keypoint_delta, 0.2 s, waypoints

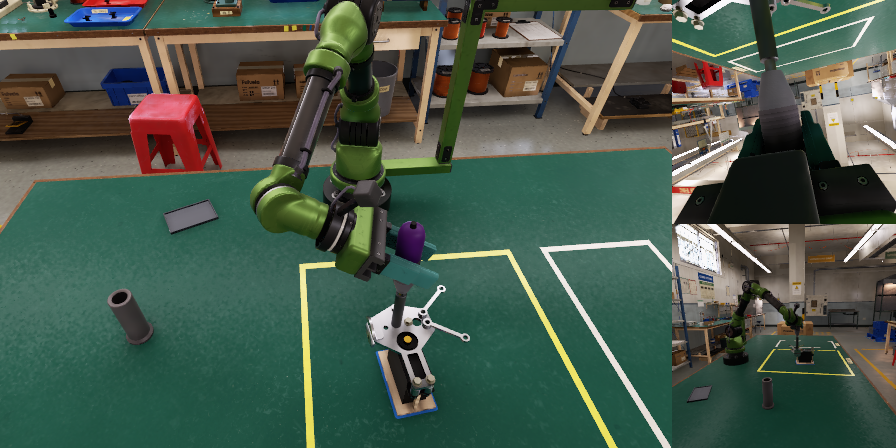R 124 437 383, 91 40 -11, 12 0 99, 40. Camera 683, 0 68 73, 100 0 0

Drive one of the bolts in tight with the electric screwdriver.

R500505500501500510499500490
